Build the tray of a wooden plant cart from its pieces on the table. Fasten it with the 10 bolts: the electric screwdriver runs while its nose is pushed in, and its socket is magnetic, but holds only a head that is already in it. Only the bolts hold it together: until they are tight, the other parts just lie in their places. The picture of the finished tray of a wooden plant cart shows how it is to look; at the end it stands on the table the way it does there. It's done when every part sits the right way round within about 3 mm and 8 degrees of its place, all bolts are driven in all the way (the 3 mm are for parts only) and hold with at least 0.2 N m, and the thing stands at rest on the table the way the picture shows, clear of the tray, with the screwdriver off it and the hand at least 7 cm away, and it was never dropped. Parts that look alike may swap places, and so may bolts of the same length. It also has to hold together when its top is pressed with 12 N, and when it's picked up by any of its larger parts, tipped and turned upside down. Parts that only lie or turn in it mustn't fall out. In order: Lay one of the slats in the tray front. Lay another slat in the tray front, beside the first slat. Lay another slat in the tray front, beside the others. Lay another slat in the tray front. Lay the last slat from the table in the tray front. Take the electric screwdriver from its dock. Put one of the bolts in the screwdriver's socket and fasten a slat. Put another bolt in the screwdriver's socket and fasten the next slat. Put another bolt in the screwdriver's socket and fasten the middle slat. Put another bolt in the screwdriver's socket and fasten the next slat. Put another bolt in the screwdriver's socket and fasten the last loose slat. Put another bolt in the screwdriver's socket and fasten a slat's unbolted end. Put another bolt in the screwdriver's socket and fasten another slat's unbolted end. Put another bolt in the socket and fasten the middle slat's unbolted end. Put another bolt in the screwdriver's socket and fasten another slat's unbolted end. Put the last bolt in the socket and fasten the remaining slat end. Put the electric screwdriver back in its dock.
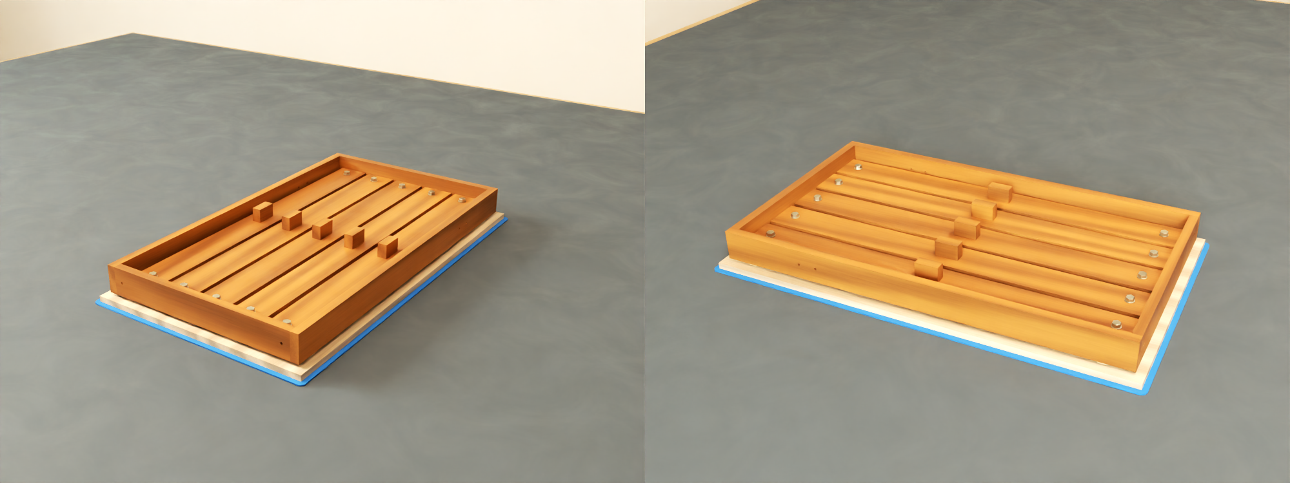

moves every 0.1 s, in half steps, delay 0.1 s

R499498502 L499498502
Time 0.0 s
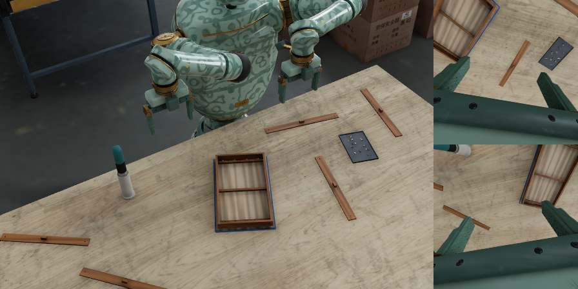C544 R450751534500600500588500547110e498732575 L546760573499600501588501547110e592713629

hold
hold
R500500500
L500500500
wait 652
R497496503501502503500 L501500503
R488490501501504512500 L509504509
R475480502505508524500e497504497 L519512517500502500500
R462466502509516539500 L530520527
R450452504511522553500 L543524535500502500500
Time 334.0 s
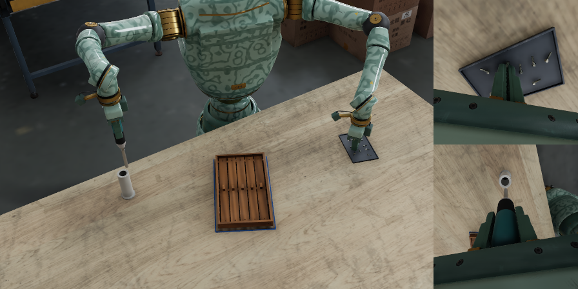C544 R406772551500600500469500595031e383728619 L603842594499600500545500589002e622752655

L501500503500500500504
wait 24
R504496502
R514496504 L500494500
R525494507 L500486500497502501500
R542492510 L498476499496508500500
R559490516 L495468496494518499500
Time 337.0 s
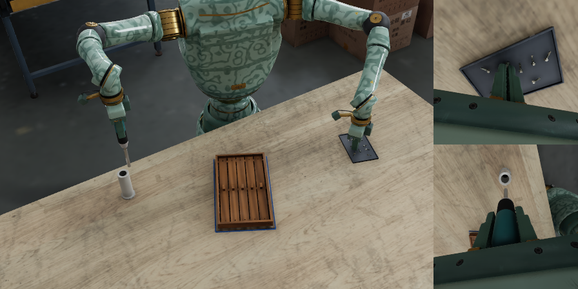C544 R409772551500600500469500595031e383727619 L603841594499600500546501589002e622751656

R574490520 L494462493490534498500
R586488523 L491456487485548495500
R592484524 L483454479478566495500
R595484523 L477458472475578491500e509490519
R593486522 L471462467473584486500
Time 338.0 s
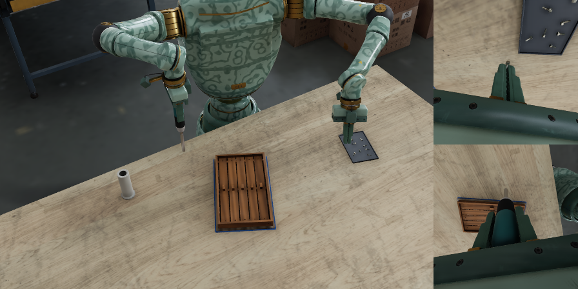C544 R456766562500600500469500595031e400721607 L591822581496592462599498486002e626749663

R595484523 L446480474468578459500
R592484524 L446482478468574455500
R592484524 L446484482468572450500
R590486523 L447486487467568448500e491506485
R590486523 L446486489466564445500
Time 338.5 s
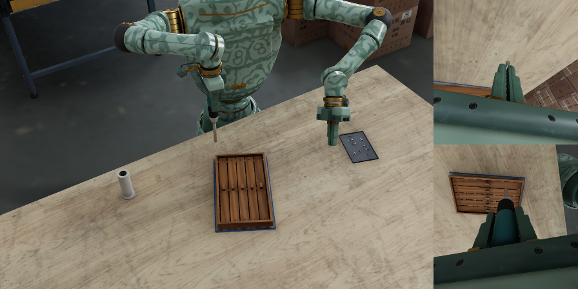C544 R482763568500600500469500595031e418718601 L577818575495578438555451433002e625751660

R590486523 L443484490467560441500
R593488522 L445484495467556437500
R593488522 L445482500464554433500
R593486522 L445482506465550432500e478502466
R592486524 L443484509467546428500
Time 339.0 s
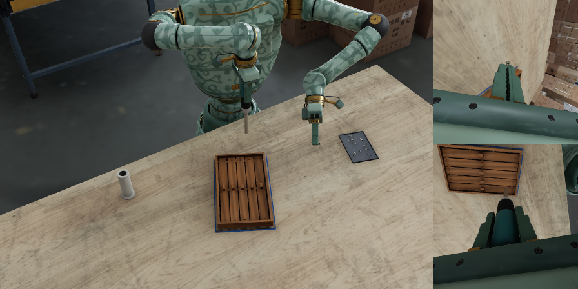C544 R508760574499600501469499595031e441716599 L562814572493558419475420445002e620753654

R590488523 L444484512464542424500
R585488521 L447484516464538424500
R575488518 L448482518465532423500e465520465
R559488516 L451482517466526423500
R541490512 L457486518470522434500e467520470
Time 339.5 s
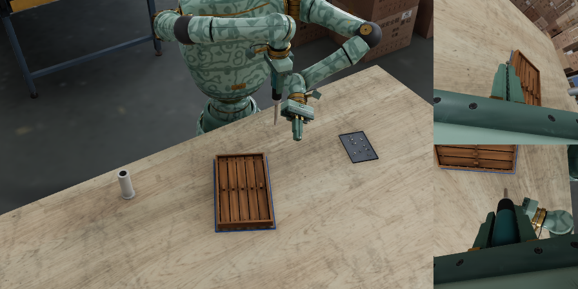C544 R532757579499600501469499595031e465715604 L547810576492533406412454491002e612755643

R524494504 L464490517477516448500e481528485
R513496501 L475492513482510461500
L483492508487506475500
hold
L497498501
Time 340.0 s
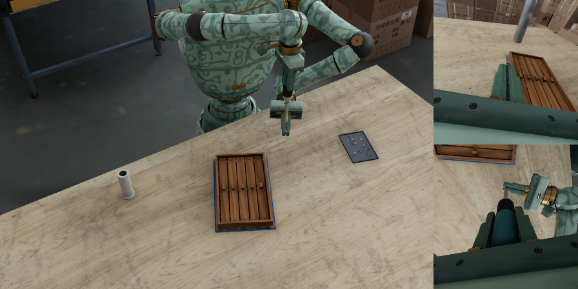C544 R538757581500600500469500595031e472716608 L538807579490518402401499510002e605760638

L500500500500500500500
hold
L499498502
hold
hold
hold
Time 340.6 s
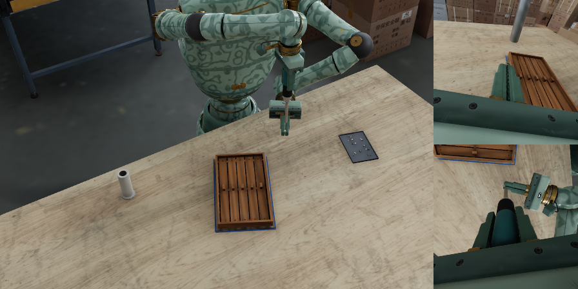C544 R538757581500600500469500595031e472716607 L538807579490517402401500510002e605760638

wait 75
R499498502
R498508499
R497518497
R495524496
R497526497
R498520499
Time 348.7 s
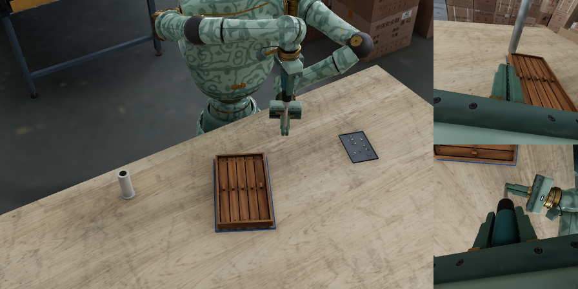C544 R538761580500600500469500595031e471718606 L538807579490517402401500510002e605760638

R500514500
R499510502
R499506502
hold
hold
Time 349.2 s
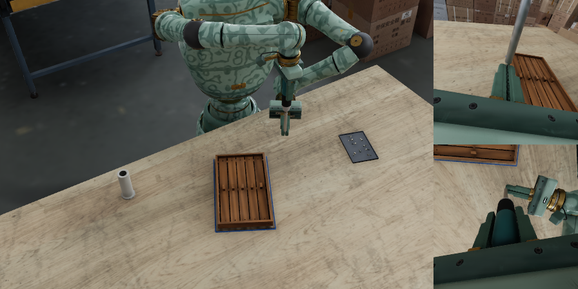C544 R538765579500600500469500595031e470720604 L538807579490517402401500510002e605760638

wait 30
R499498502500488500500
R499498502500462500500
R499498502500440500500
R499498502500430500500
R499498502500426500500
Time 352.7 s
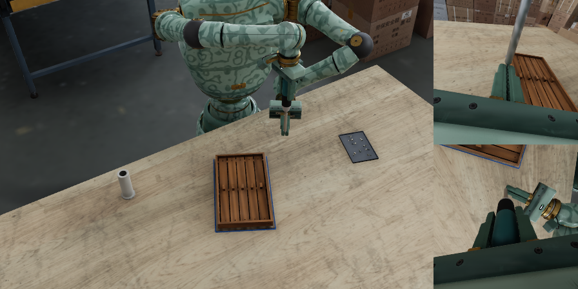C544 R538765579500600500445500584031e470720604 L538807579490517402401500510002e605760638

R501496503500424500500
R501496503500422500500
R502496501500422500500
R500496500501424498500
R500498500499424497500
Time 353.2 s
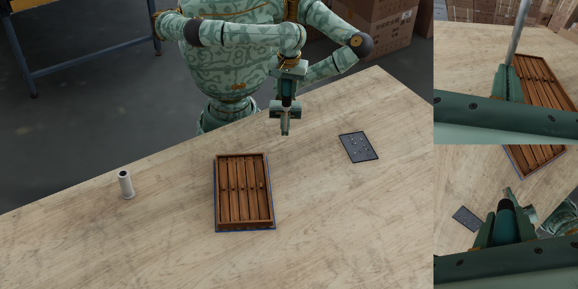C544 R538766579500600500403500525031e471719605 L538807579490517402401500510002e605760638

R499498502499422497500
R501496503501424498500
R501496503500428500500
R501496503499434497500
R501496503501456498500
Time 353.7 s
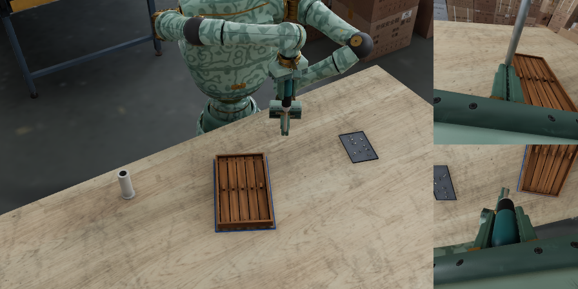C544 R538766579500600500411500455031e471718605 L538807579490517402401500510002e605760638

R499496502501494498500
R501498503501518498500
R499498502501524498500
R499496502501516498500
R499496502501502498500
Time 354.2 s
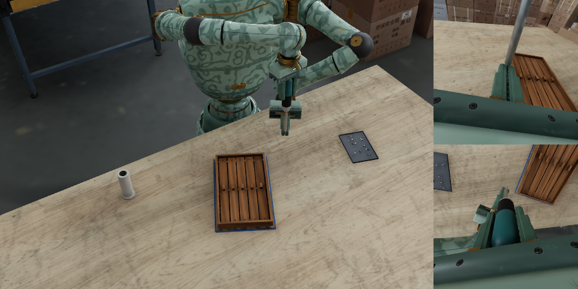C544 R538766580500600500415500448031e470718605 L538807579490517402401500510001e605760638

R501496503500494500500 L499498502
hold
R499498502501498498500
R499498502
hold
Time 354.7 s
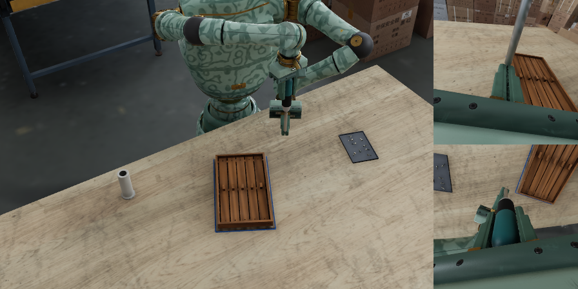C544 R538766580500600500415500447031e470718605 L538807580490517402401500510001e605760638

hold
hold
hold
hold
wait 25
L500500500500500500514
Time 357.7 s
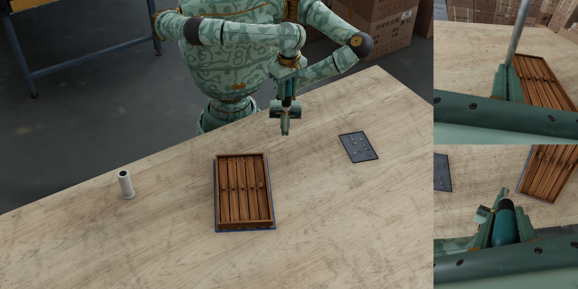C544 R538766580500600500415500447031e470718605 L538807580490517402401500510001e605760638

L500500500500500500506
L499500502500500500495
L499498502500500500497
R500494500
R500490500 L499498502
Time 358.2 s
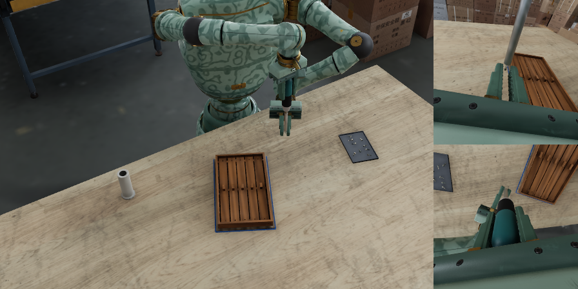C544 R538766580501600501415501447031e470718605 L538807579490517402401500510009e605760638

R499484502
R499478502
R499474502
R499478502
R500484500
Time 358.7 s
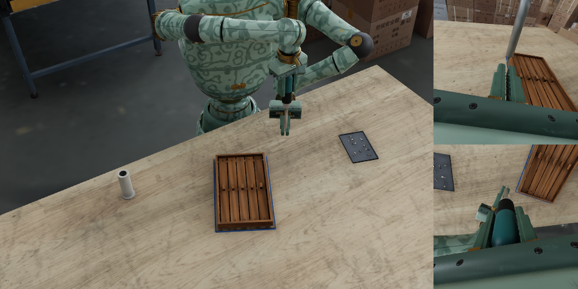C544 R538762580501600501415501447031e471716607 L538807579490517402401500510004e605760638

R500490500
hold
hold
hold
hold
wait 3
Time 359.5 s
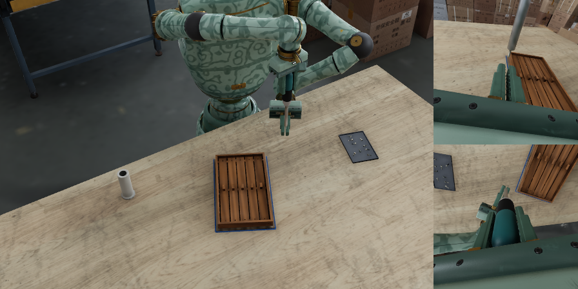C544 R538760579501600500415501447031e472715607 L538807579490517402401500510004e605760638

hold
hold
hold
hold
hold
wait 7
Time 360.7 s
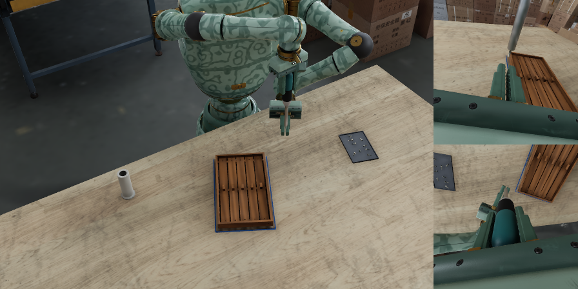C544 R538760579501600501415501447031e472715607 L538807579490517402401500510004e605760638

hold
hold
hold
hold
hold
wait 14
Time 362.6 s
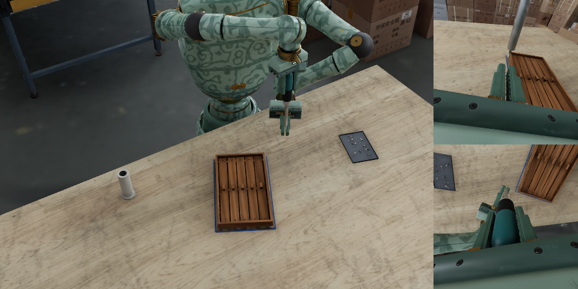C544 R538760579501600501415501447031e472715607 L538807579490517402401500510004e605760638

R490502502 L502500510
R479508504 L506504520504500500500
R463516505 L516510533512500499500
R450524504 L528514545520500500500e540502538
R437534504 L545520551530498502500e559498559
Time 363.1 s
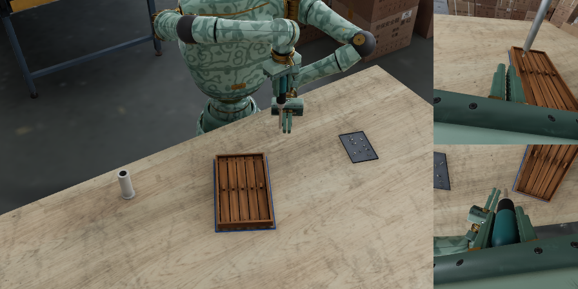C544 R532763580501600500415501447031e465715604 L541808585490524403401500510004e607760640

R425540506 L563526555539498502500e569488580
R416544506 L575530547544498500500e569472590
R414546505 L581532539548498500500e560462595
R414546505 L590532529552496501500e550458593
R414546505 L598532522553494500504e536460582
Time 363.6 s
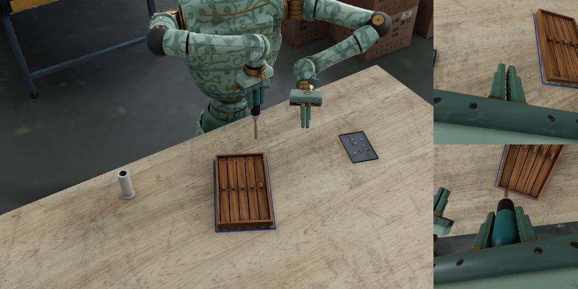C544 R511776581501600500415501447031e442720597 L560817597492560420400495507004e625755661

R417546504 L597532513551494499500e521468560
R418544502 L595530503551494499505e510474535
R425542501 L593532498551494499500e502486510
R438532501 L588530494551494499500
R455524502 L586534490552494497500
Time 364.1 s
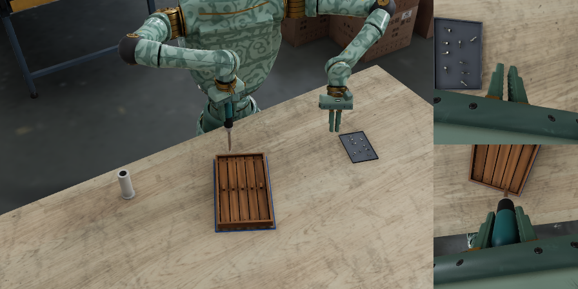C544 R489789582501600500415501447031e419727597 L586825599495590456400493498009e631747675

R471512502 L582532484550494496500
R485504504 L571530484544494496500
R495500502 L557526486535494496500
L540520489525496498500
L526512492516498498500
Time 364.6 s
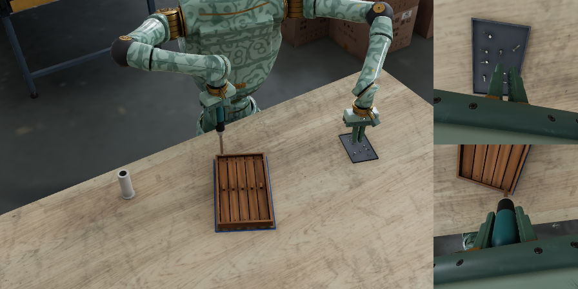C544 R483792582501600500415501447031e413729598 L605833594498600494400498491009e625745661

L512504497508500497500
L504500502503500497500
L501500503
hold
hold
hold
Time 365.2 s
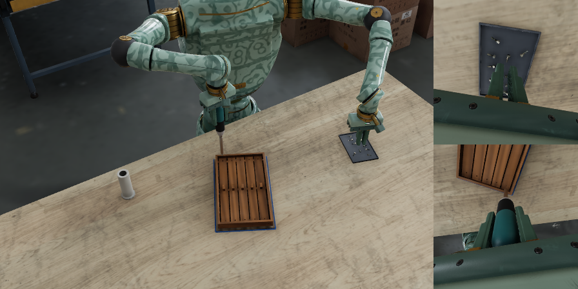C544 R483792582501600500415501447031e413729598 L608835593499600500400499491009e622747657

hold
hold
hold
hold
hold
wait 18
